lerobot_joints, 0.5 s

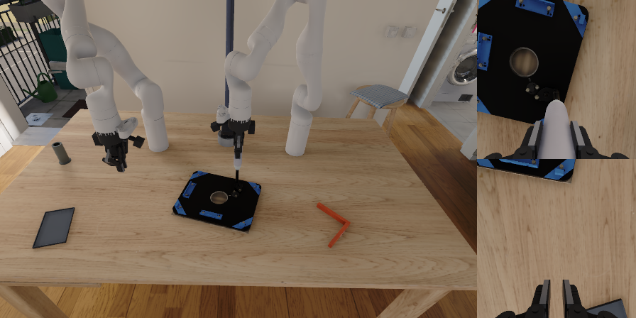R joints -49 29 -67 110 31 62 54, 420 -339 201, 0 0 -100, 100 -9 0, 13. L joints 49 18 2 108 -1 54 44, 318 46 194, 0 0 -100, -100 1 0, 30. Camera 1072 28 783, -77 2 -64, 0 100 4
{"right_j1.pos": -48.7, "right_j2.pos": 29.2, "right_j3.pos": -66.9, "right_j4.pos": 109.8, "right_j5.pos": 30.9, "right_j6.pos": 61.8, "right_j7.pos": 53.8, "right_grip.pos": 15, "left_j1.pos": 49.2, "left_j2.pos": 17.9, "left_j3.pos": 2.2, "left_j4.pos": 108.0, "left_j5.pos": -0.9, "left_j6.pos": 54.5, "left_j7.pos": 43.8, "left_grip.pos": 35}

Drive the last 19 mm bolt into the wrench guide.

{"right_j1.pos": -48.6, "right_j2.pos": 29.2, "right_j3.pos": -66.9, "right_j4.pos": 109.8, "right_j5.pos": 30.9, "right_j6.pos": 61.8, "right_j7.pos": 53.8, "right_grip.pos": 15, "left_j1.pos": 49.1, "left_j2.pos": 18.2, "left_j3.pos": 2.2, "left_j4.pos": 108.7, "left_j5.pos": -1.0, "left_j6.pos": 53.4, "left_j7.pos": 43.9, "left_grip.pos": 0}
